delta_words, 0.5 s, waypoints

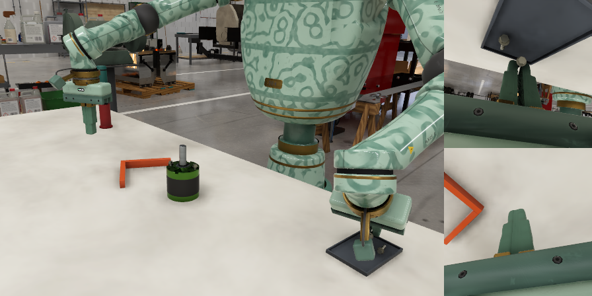R -334 265 888, 0 100 0, -96 0 26, 0. L 279 334 551, 40 74 54, -81 0 59, 4. Base. Camera 367, 1 33 94, 100 -3 0

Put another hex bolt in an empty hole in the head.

R right 0 tipaway 0 L left 1 down 9 away 1 cw 12 close 3
